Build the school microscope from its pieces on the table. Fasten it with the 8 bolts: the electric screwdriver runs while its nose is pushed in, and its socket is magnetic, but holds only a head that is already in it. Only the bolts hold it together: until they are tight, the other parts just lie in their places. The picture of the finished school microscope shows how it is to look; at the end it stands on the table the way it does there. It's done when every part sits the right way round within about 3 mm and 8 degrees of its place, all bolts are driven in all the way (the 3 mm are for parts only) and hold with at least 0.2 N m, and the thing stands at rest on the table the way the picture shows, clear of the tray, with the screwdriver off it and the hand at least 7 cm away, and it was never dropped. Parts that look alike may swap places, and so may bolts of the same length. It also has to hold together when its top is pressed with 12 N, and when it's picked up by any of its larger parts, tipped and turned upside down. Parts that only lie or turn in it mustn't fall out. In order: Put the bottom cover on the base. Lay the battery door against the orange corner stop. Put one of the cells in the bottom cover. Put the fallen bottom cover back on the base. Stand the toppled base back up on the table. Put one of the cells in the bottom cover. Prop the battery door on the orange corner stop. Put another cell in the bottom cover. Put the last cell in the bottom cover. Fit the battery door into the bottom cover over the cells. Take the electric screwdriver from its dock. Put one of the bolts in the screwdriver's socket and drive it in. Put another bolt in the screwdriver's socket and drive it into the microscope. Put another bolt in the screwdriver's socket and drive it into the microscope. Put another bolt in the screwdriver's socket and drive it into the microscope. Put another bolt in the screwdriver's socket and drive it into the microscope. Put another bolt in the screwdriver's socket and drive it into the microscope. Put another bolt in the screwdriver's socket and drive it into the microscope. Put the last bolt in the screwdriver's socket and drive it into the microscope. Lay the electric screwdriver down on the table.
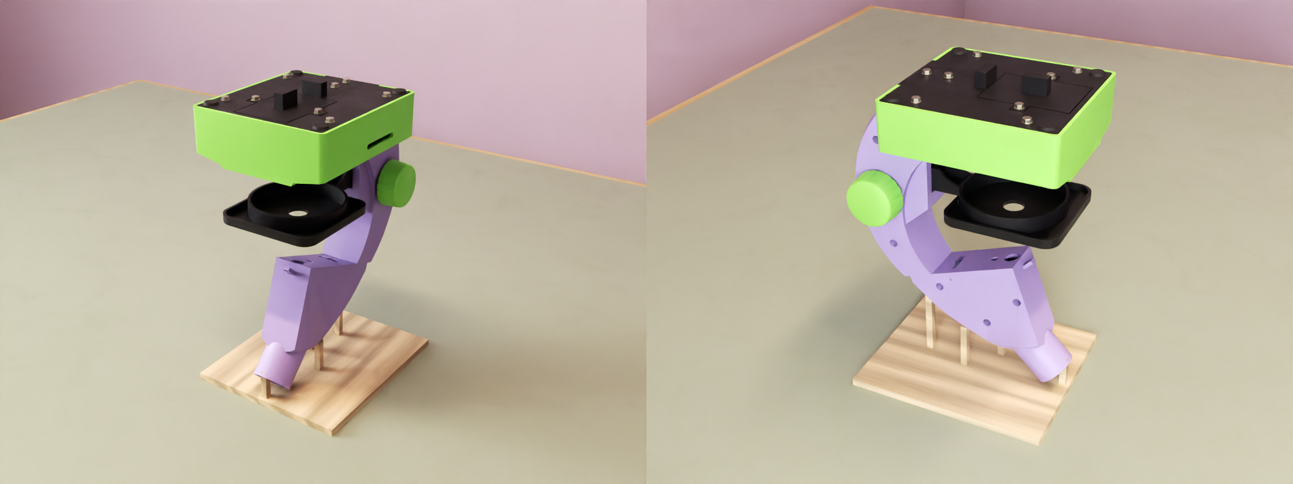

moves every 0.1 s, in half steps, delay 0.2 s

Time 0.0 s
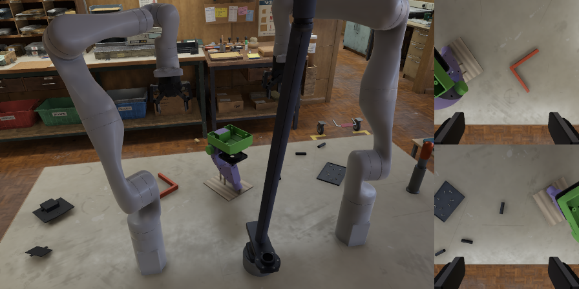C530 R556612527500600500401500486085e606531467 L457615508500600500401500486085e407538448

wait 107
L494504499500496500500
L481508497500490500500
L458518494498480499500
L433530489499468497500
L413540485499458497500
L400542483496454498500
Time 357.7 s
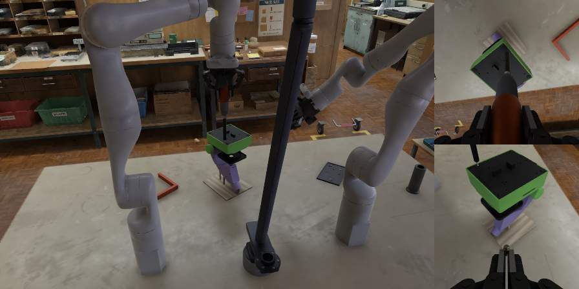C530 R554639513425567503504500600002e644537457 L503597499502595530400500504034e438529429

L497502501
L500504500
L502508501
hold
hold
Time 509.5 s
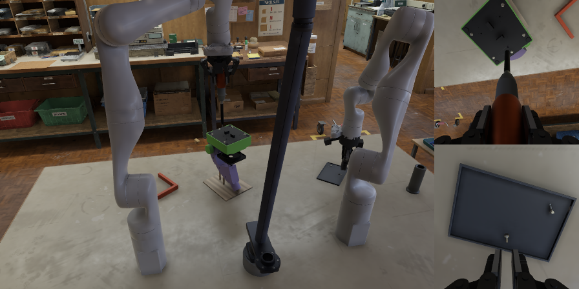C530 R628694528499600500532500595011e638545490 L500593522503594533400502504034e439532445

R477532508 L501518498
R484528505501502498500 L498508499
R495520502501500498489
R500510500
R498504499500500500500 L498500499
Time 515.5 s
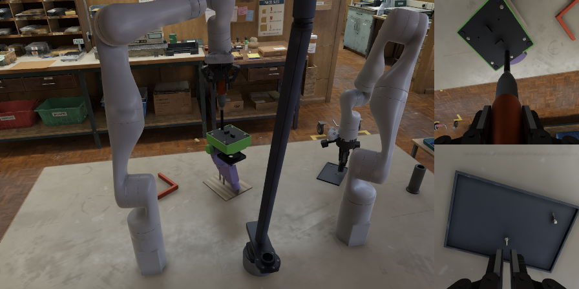C530 R626697529500600500532500595008e636547494 L501598521502594533400501504034e439531445

R500516500 L500514500
R500508500 L500514500
R500504500500500500495 L499512497
L500512500
hold
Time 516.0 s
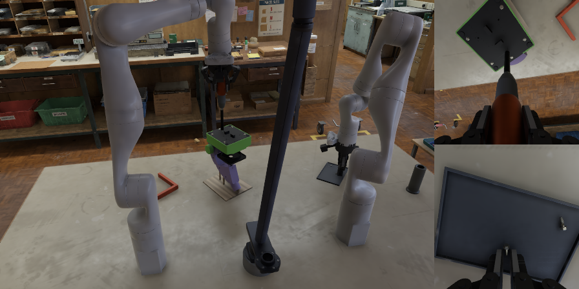C530 R626701529500600500532500595008e636549497 L501599521502594533400501504034e439531444

L500514500
hold
hold
hold
L498514499
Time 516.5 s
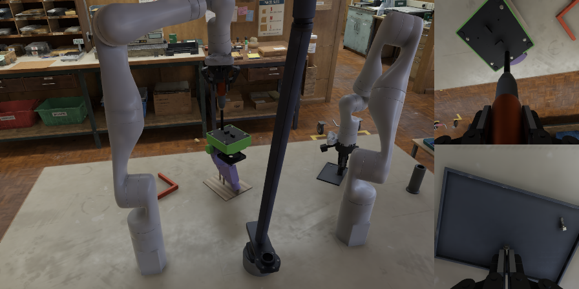C530 R626701529500600500532500595002e636549497 L501599521502594533400501504034e439531444

hold
L500514500
L499516502
hold
hold
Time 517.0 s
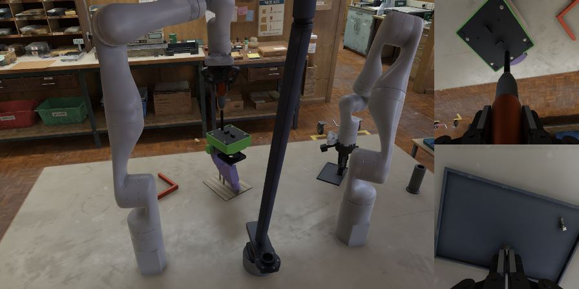C530 R626701529500600500532500595002e636549497 L501600521502594533400501504034e439531444

L500518500496500500500
hold
hold
L498518499496502498500
hold
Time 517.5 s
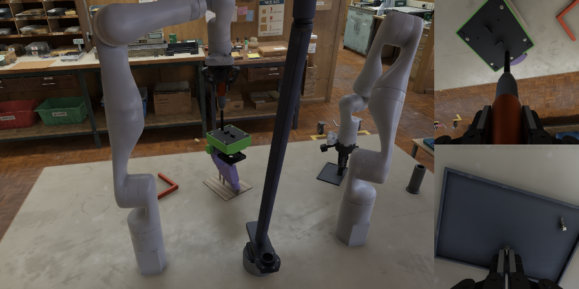C530 R626701529500600500532500595002e636549497 L501600521502594533400501504034e439531445

L500520500
hold
L500520500
hold
L498522499
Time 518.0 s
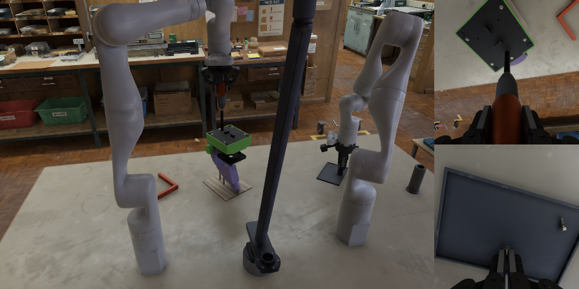C530 R626701529500600500532500595002e636549497 L501600521502594533400501504034e439531445

hold
hold
hold
L500520500496500500500
hold
